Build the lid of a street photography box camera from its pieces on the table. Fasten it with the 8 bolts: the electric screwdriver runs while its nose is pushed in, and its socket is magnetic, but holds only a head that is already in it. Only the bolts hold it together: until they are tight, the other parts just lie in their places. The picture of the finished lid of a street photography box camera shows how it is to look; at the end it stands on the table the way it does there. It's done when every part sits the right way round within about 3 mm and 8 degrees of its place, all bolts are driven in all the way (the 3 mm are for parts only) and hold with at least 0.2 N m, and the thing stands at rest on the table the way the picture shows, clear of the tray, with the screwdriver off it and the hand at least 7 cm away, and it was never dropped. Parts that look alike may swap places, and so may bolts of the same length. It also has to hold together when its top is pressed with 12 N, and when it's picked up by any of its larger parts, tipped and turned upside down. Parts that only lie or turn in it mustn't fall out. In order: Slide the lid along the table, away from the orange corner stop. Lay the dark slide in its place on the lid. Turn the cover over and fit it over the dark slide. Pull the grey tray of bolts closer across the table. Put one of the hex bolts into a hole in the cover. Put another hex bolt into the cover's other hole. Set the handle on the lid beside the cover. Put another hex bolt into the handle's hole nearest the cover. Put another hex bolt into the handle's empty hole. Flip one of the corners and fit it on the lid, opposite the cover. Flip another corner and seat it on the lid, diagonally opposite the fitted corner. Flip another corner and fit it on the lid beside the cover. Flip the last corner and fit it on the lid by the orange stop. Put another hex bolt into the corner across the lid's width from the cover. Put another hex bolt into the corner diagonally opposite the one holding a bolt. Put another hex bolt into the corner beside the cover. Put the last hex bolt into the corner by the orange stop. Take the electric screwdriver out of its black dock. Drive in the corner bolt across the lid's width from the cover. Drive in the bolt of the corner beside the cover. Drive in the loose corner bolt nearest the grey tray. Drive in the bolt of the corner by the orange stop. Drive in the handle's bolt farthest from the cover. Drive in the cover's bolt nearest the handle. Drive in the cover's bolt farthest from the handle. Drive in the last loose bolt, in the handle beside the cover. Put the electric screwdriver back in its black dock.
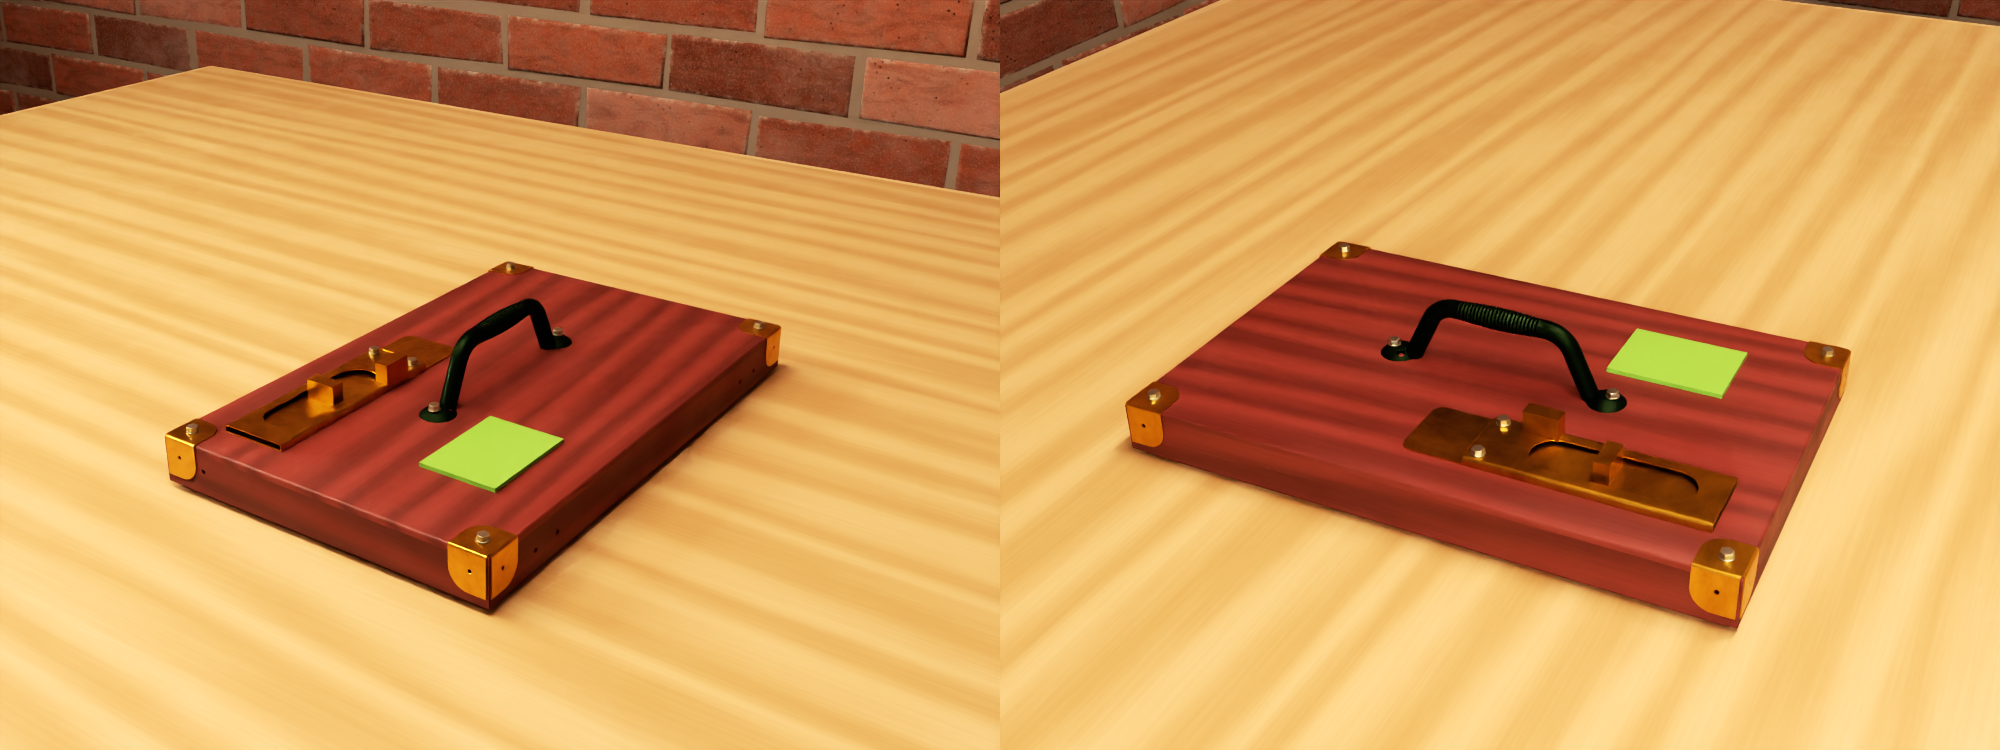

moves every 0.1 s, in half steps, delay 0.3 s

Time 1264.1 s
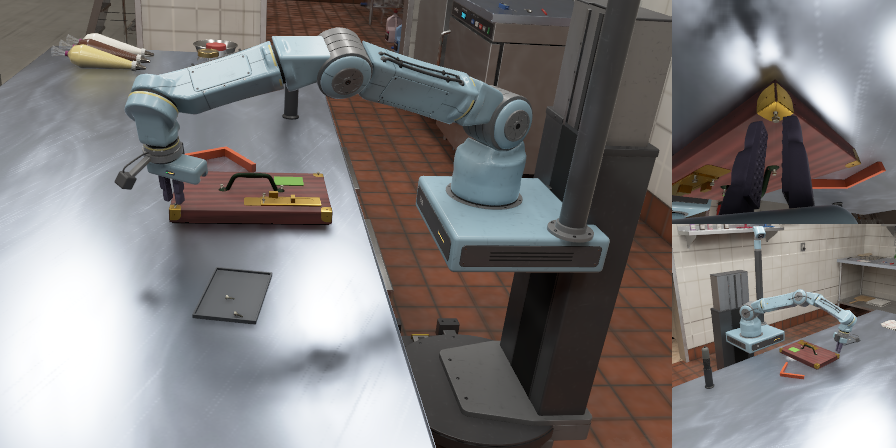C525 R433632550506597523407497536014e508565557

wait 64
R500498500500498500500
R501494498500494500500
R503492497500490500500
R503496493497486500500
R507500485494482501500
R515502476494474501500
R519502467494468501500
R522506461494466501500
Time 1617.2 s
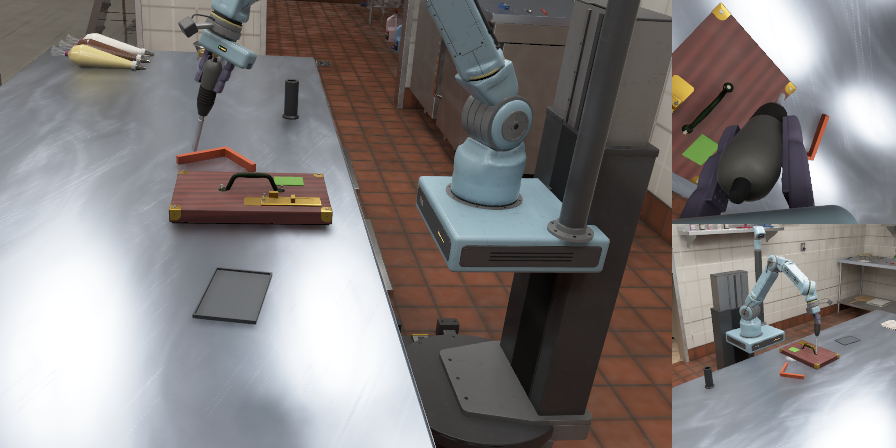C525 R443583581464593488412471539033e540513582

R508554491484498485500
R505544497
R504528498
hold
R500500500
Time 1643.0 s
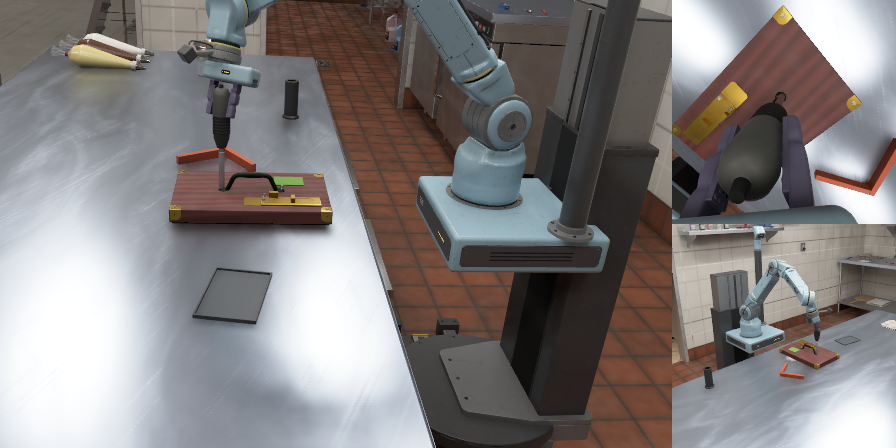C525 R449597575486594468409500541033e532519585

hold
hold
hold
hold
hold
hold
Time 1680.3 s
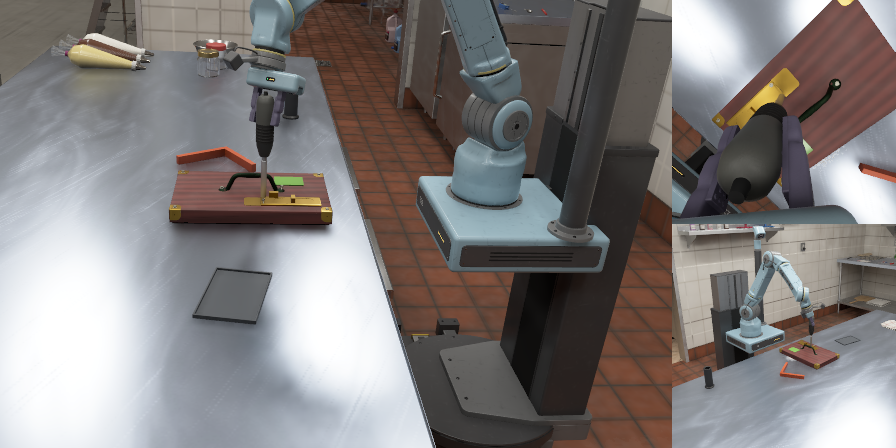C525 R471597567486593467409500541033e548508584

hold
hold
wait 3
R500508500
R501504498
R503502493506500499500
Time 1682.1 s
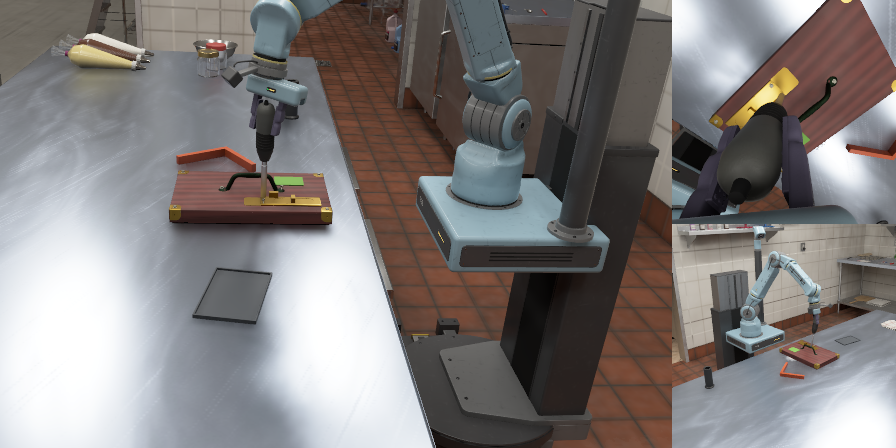C525 R472597556483598494409487540033e552510571

R504512483513500500500
R503510487512502502500
R502506491508502499500
R501500496506500499500
R502494501
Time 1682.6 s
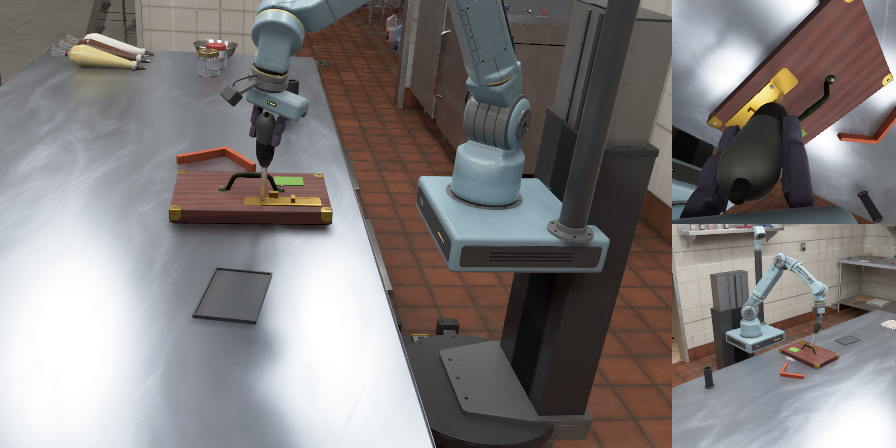C525 R473599550481598510409479537033e554514561

R502484501
R500474500
R501468498498500499500
R502462507488502498500
R503458518478502498500
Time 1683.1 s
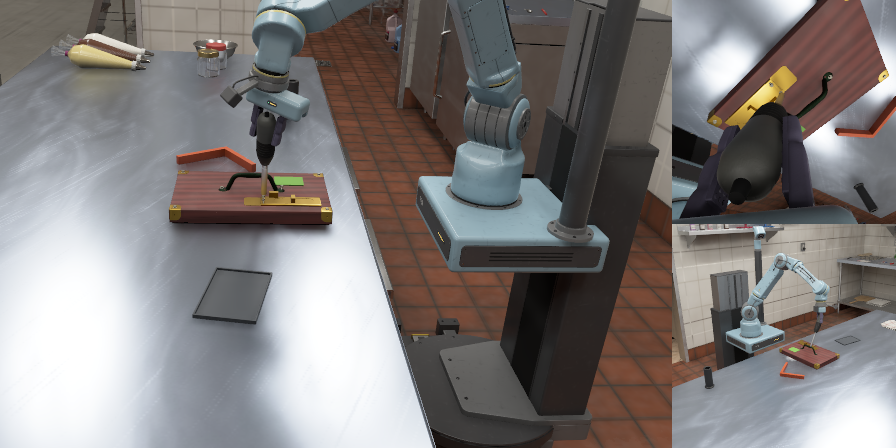C525 R473597549481597514410477536033e555515558

R503464528470502496500
R505474532465500495500
R505486535465500495500
R505496535466500498500
R502510530470498499500
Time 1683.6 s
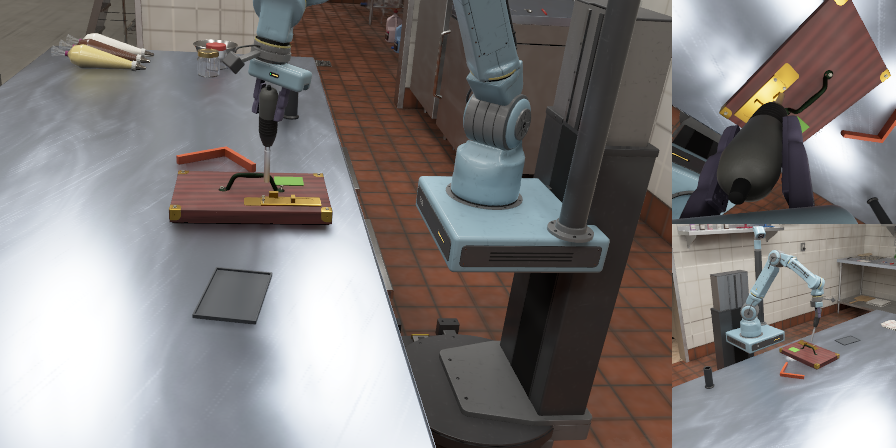C525 R473588553483599496410486541033e557509568

R501518521476498498500
R501526511487498497500
R500526503
R501516498500500500500
hold
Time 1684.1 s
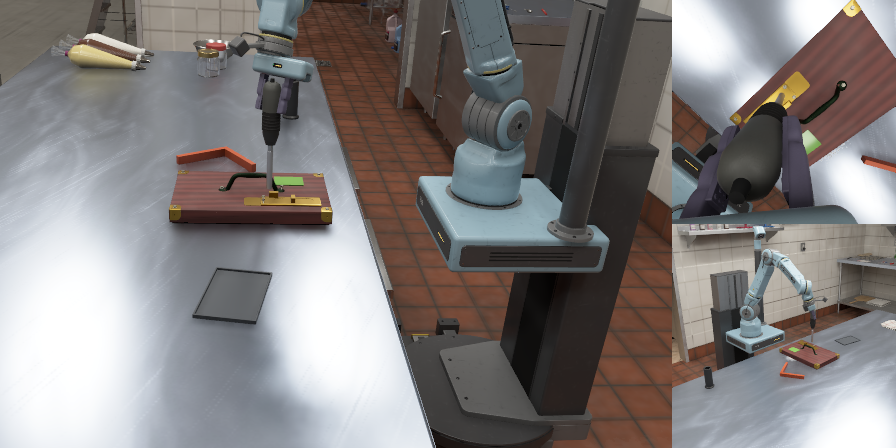C525 R474590561485594469409499542033e555506581

R502496501
hold
hold
hold
hold
hold
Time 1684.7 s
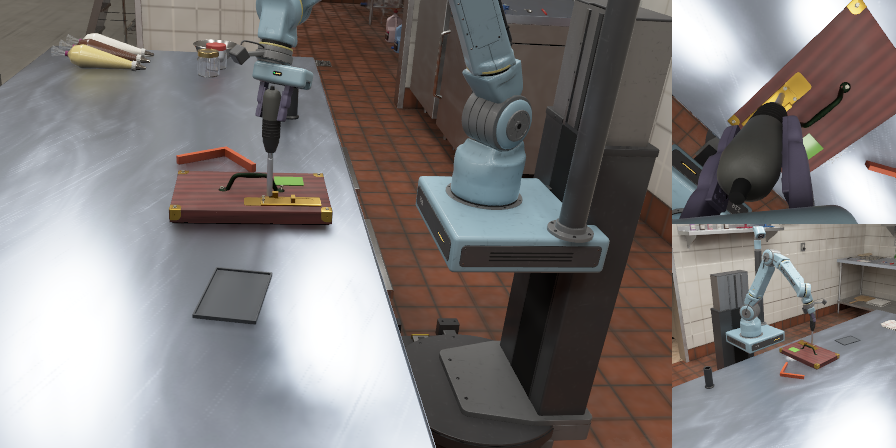C525 R474593561486594469409500542033e554507581

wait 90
R497498500497500497500
R489500501495500496500
R482502503494500495500
R481502505492500494500
R483502505494500492500
R490504502
R496504499498500499500
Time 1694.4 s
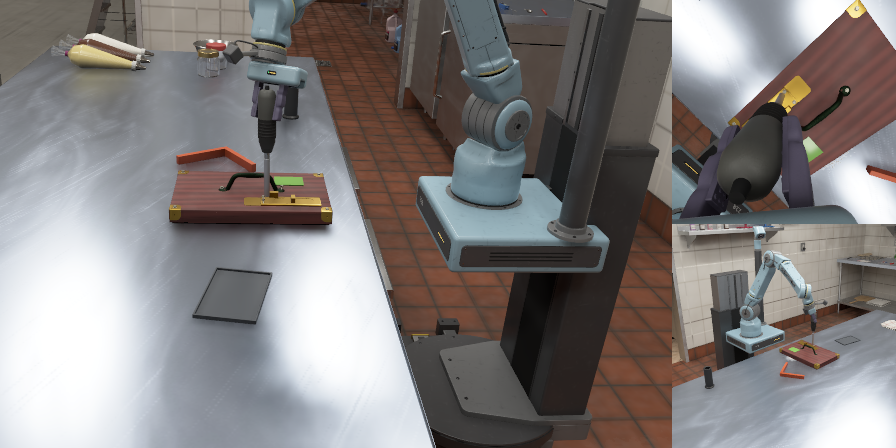C525 R472593561488593465409504542033e551508581

hold
hold
hold
hold
hold
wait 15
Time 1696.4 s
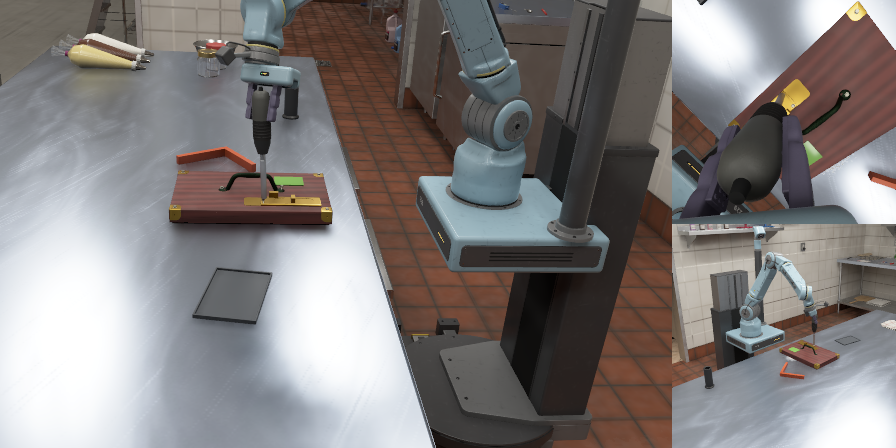C525 R470594562491593463409508541033e547510581

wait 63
R499502502
R499508502
R500510500
R502510501
R502508501
R500508500
hold
R500508500501500498500
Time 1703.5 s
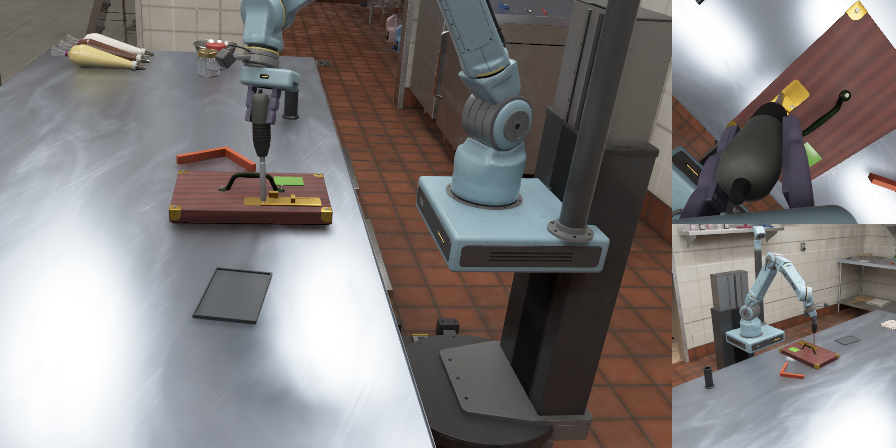C525 R469596562491592463409507541033e546510581

hold
R500510500
R503508497503500500500
R505508494506500502500
R509508492506500505500
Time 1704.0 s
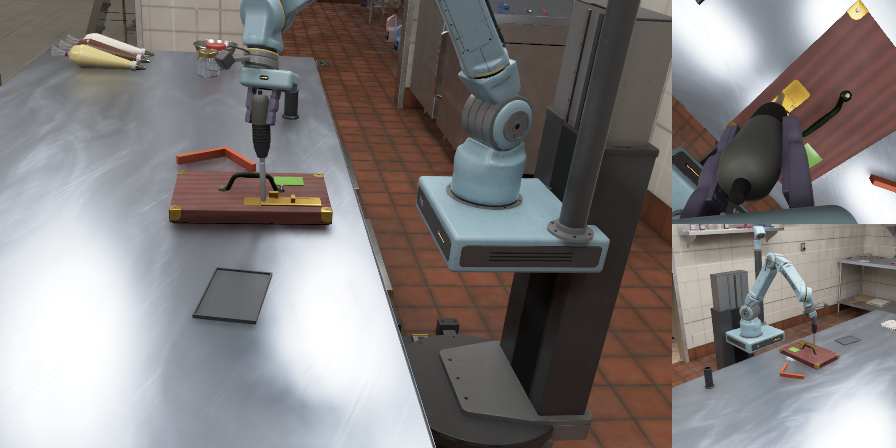C525 R469596562491592462409508541033e546510581

R510508490506500505500
R509508489507500503500
R509508489506500502500
hold
R503510497501500498500
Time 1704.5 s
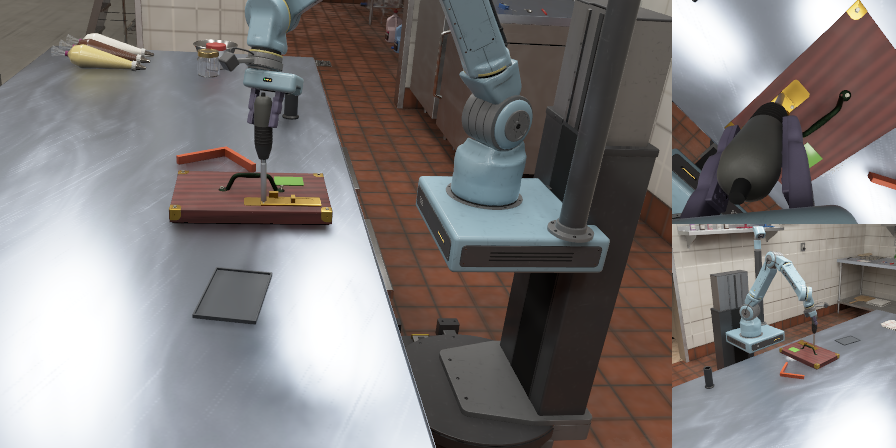C525 R471596561488593466409503542033e548509580

hold
R504510498
R506510499499500502500
R509510502497500503500
R510510503496500505500
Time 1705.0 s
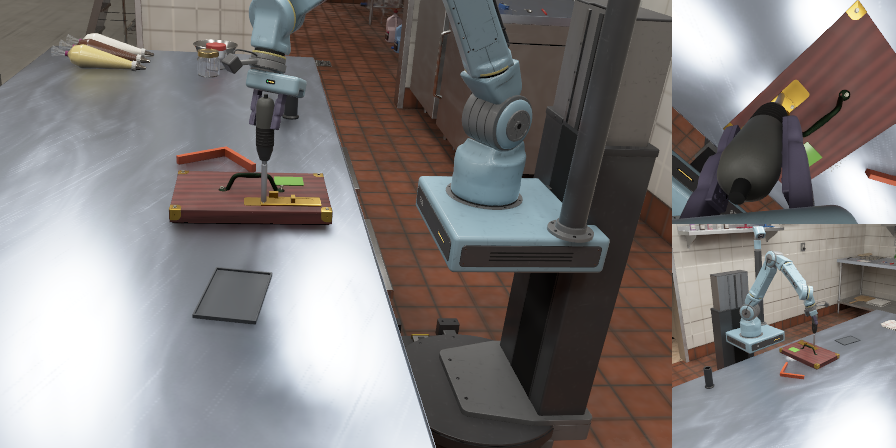C525 R471597559486594469409500542033e550509579

R512510502496500505500
R510510500499500504500
R510510500499498504500
R510510500497500503500
R509510502497500503500
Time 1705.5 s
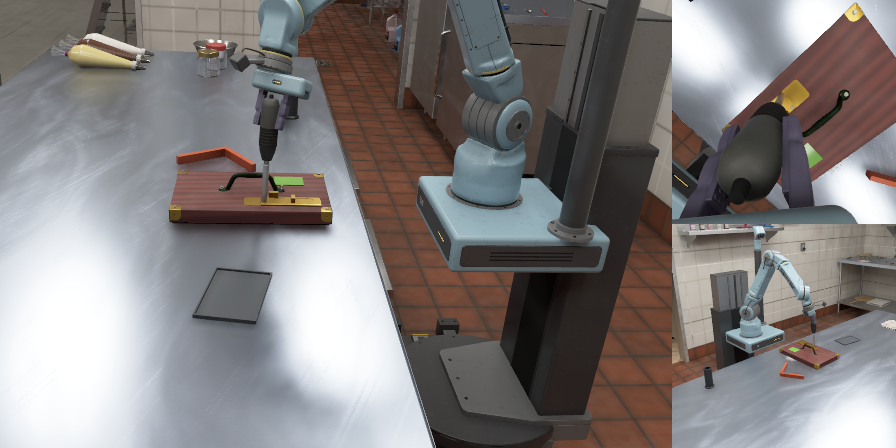C525 R473597560481592467409496542033e553507581

hold
hold
hold
R503510497
hold
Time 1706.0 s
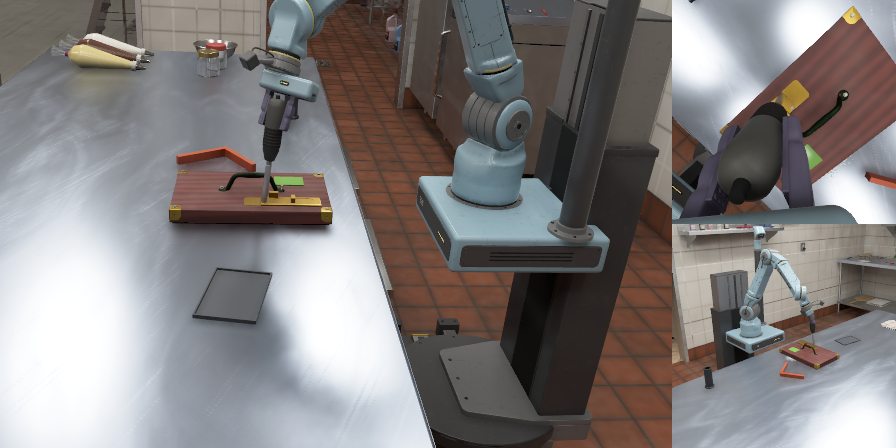C525 R475597561476591465409492542033e555505583

hold
hold
R501510498
hold
hold
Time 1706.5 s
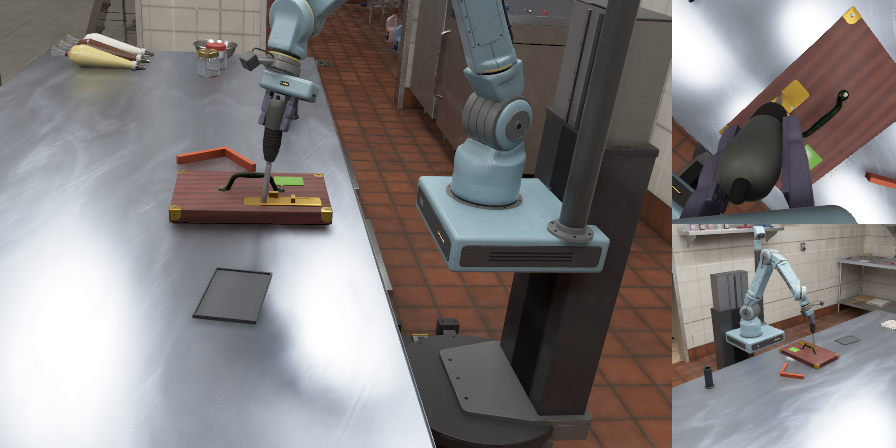C525 R475597561476591465409492542033e555505583

hold
hold
R501510498
hold
hold
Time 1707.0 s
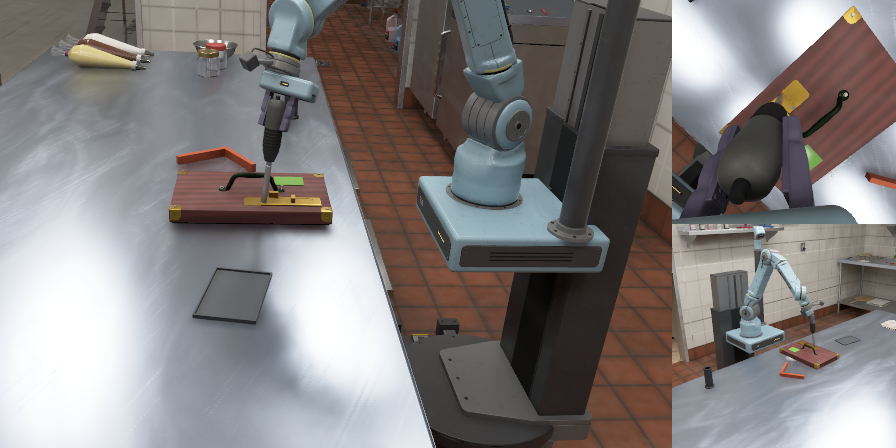C525 R475597561476591465409492542033e555506583

hold
R503510500
hold
hold
hold
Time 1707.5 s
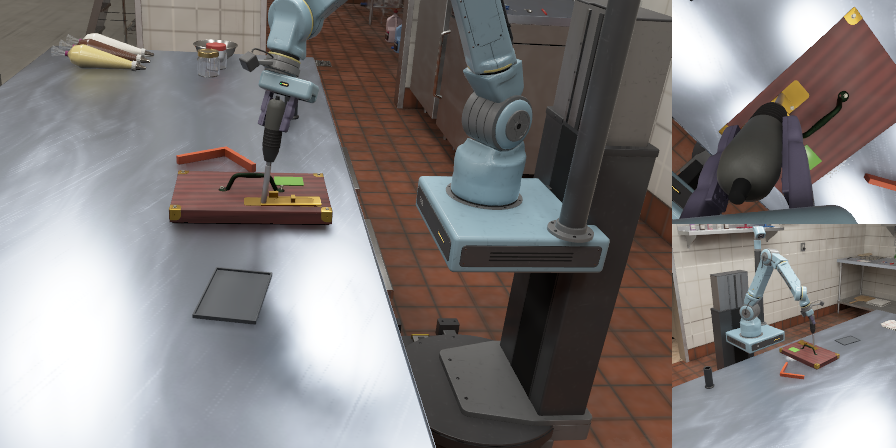C525 R475597561477591465409492541033e555506583

hold
hold
hold
hold
hold
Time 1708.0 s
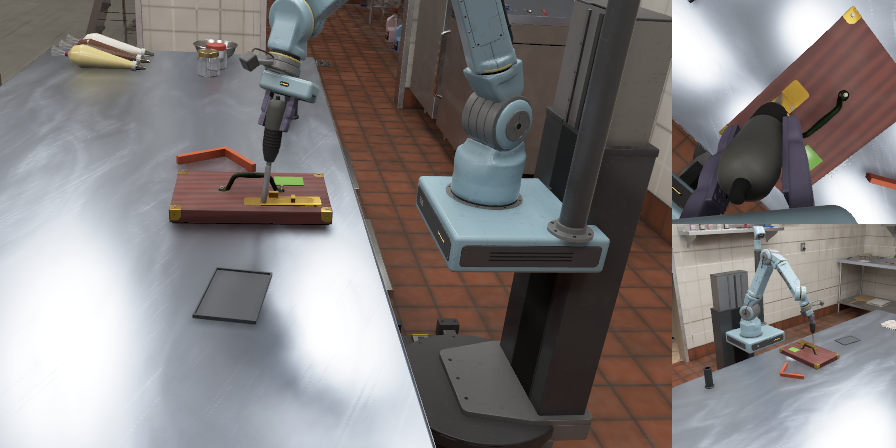C525 R475597561476591465409492542033e555506583

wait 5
Re490500512
hold
hold
R503512497
hold
hold
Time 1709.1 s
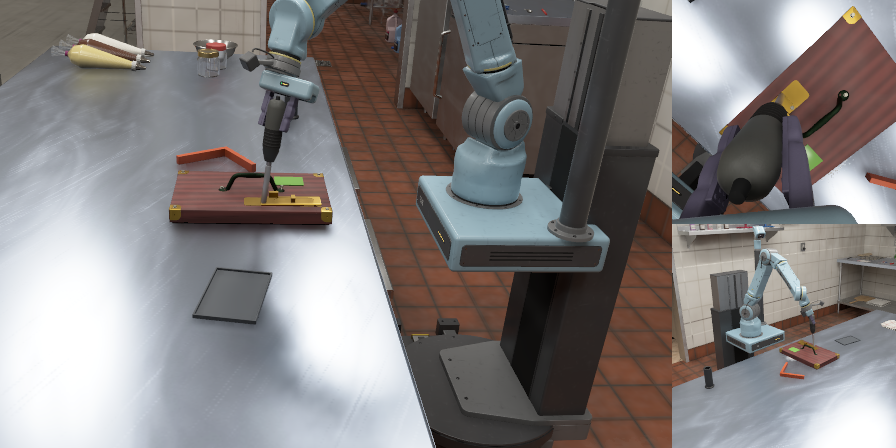C525 R475597561476591465409492542033e555505585

hold
hold
hold
hold
hold
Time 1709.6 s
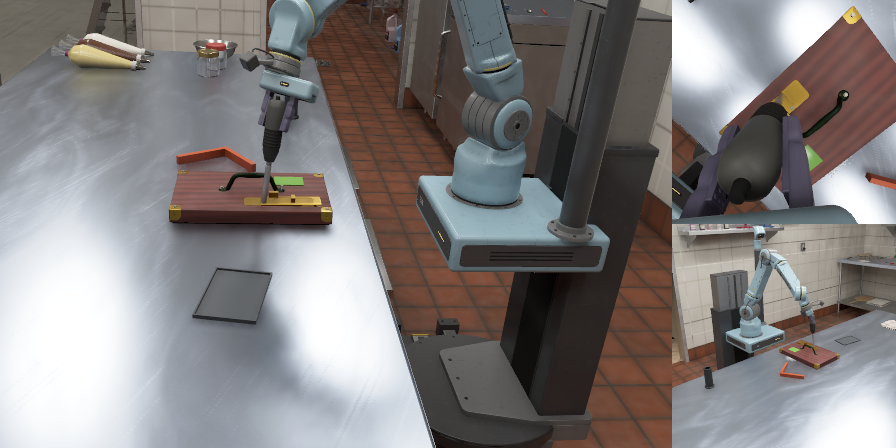C525 R475597561476591465409492542033e555505585

hold
hold
hold
hold
hold
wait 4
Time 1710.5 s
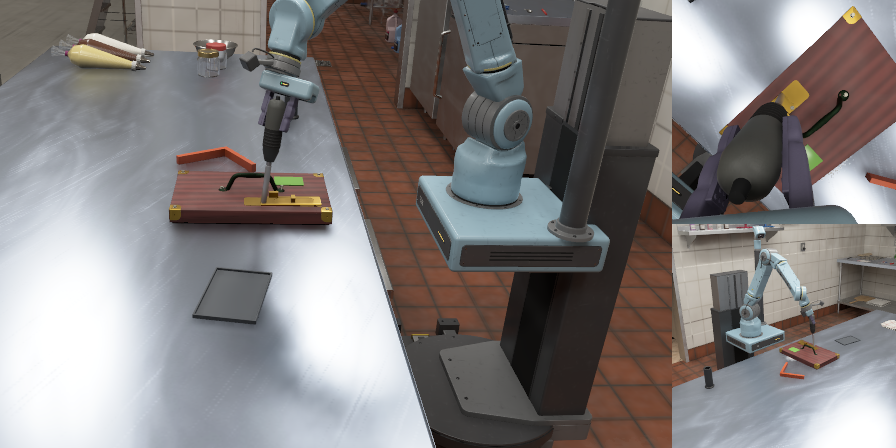C525 R475597561476591465409492542033e555505585

hold
hold
hold
hold
hold
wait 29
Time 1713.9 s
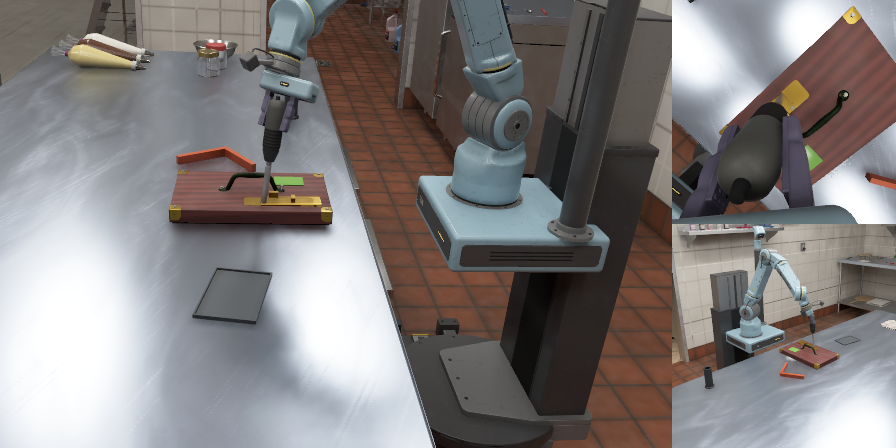C525 R475597561476591465409492542033e555505585

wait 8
R498510496502500494500
R495510496503500493500
R495510496502500491500
R495508496502500491500
R495508496502500491500
R497508495503500493500
R495506496502500491500
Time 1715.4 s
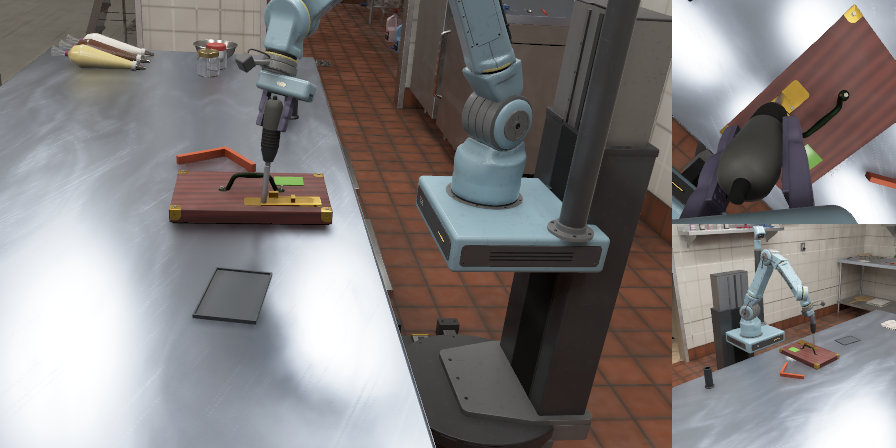C525 R474597560479592466409494542033e553506584

R495506496
R497506497501500493500
R499506502498500496500
R506508515491500498500
R511506524485500503500
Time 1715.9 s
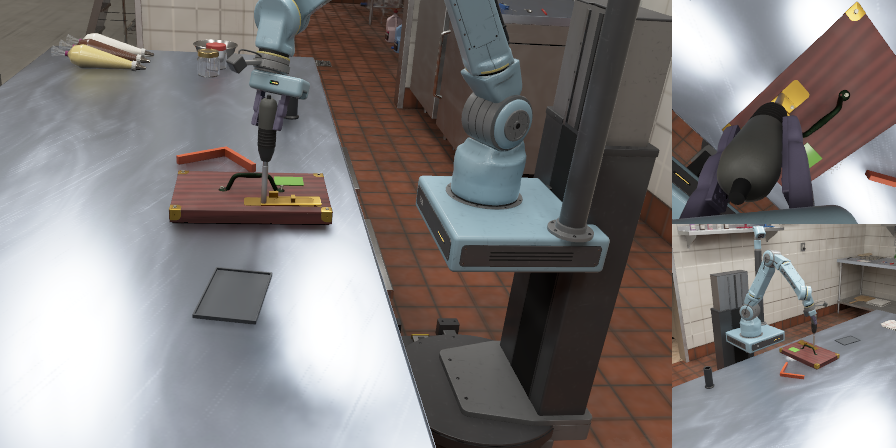C525 R472597560484593468409498542033e551507582

R513508531482502503500
R513510531485502503500
R512512530485502503500
R513512529485502503500
R511512527483500505500
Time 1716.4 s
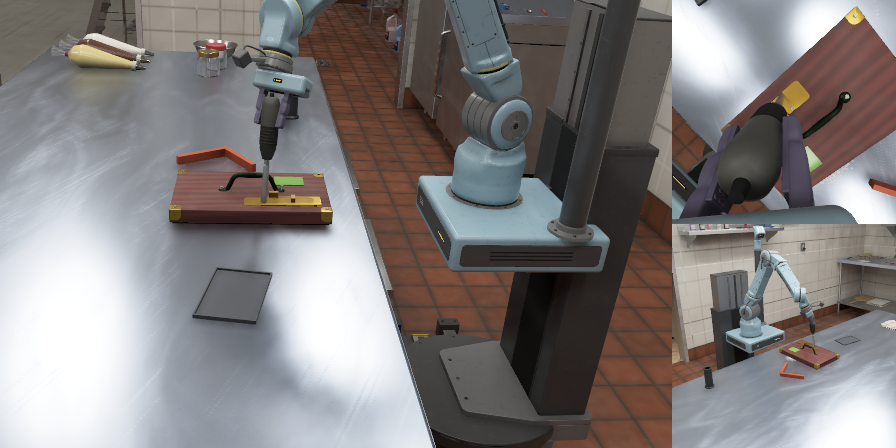C525 R473597564481589457409500540033e551506588

R511512524485500503500
R508514522486500504500
R509514518486498504500
R509512515487498503500
R507510511490500502500
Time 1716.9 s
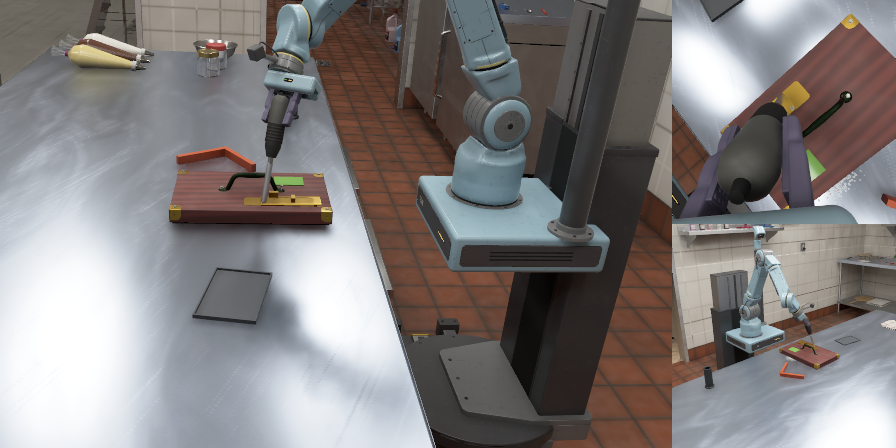C525 R476598571475577442409502542033e551505596

R505506507494500501500
R503500503
R503494500498500499500
R503484500
R503470503
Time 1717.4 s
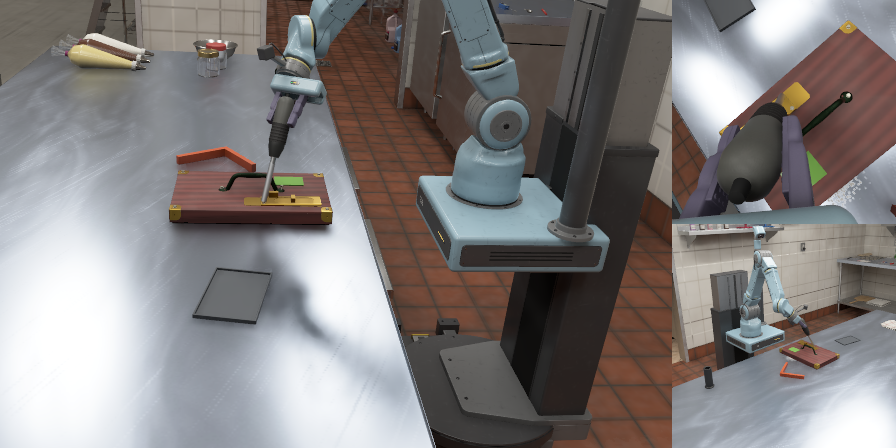C525 R478599575471569433409502541033e549506601

R503456505501498498500
R505440507511498496500
R506432505519498492500
R509442508526498490500
R510464510533500488500
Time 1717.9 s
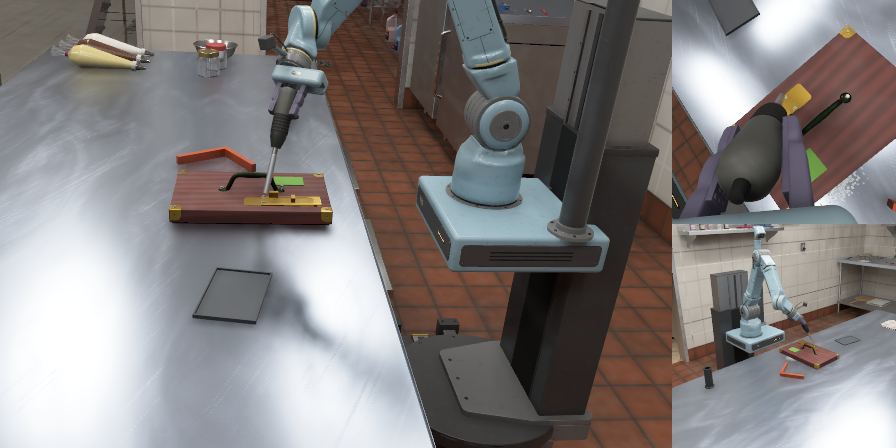C525 R479594576473569433409503541033e553504601

R511486512536500488500
R510510510533498488500
R505538507529498490500
R502552504522498492500
R503546503511500496500
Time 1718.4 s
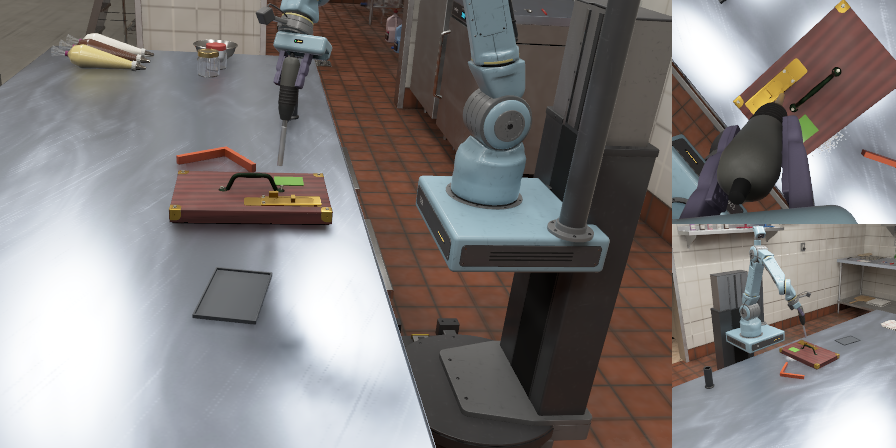C525 R481582578481587454408501540033e564500598

R503530503504500498500
R502512501
hold
R500500500
hold
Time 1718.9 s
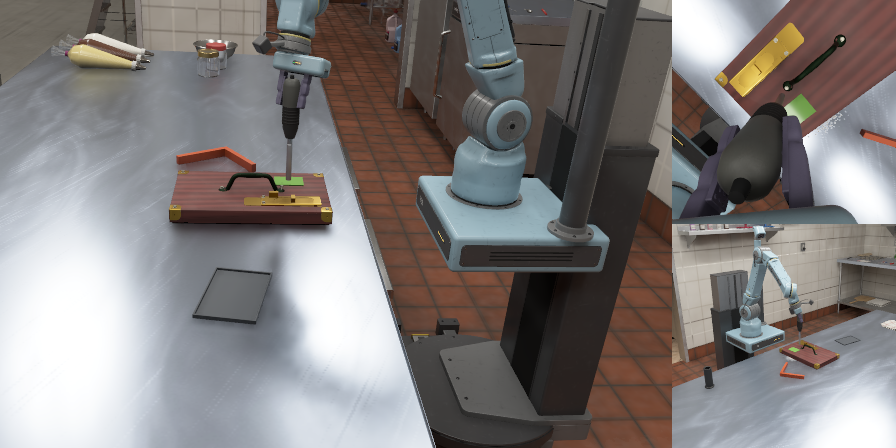C525 R482592580487594469408500539033e559502595

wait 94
R500498500
R493498497
R485500493
R485502493
R488502496
